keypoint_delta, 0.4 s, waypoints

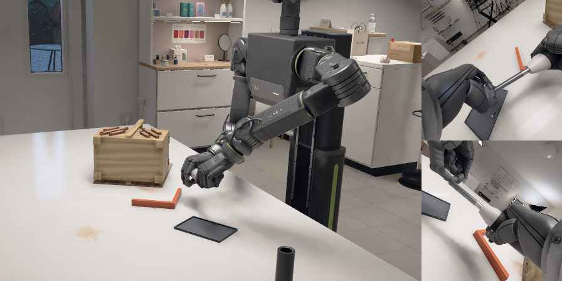R -43 554 1556, -39 86 -32, -74 -50 -45, 0, tips 13 38 102, 17 47 104, 5 28 97, -11 39 103, -24 41 91. L 13 527 1444, -7 98 21, 94 -1 33, 0, tips 14 -34 90, 16 -45 92, 5 -38 52, -8 -36 47, -19 -35 43. Base. Camera 622, 1 26 97, 100 -4 0

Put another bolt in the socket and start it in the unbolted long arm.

R501499499500499501500499501t498512495i500491497m500499500l501499500 L500500501504500501495500498t500505500i499495500r500500500l500500500 B500500500
